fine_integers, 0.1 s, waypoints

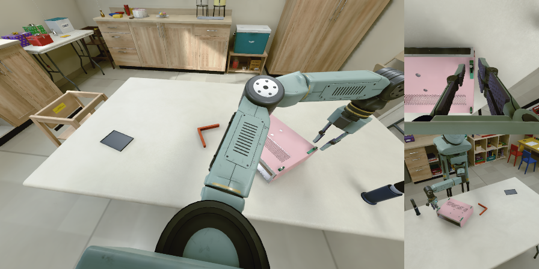R 632 -427 143, -7 9 -99, -81 -58 0, 26. Base. Camera 233 11 574, 65 9 -75, 13 -99 0
63241,-42686,14277,-27453,14101,1545,2583,0,0,0

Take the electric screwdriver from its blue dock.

63230,-42698,14281,-27530,14173,1367,2584,-31,11,1
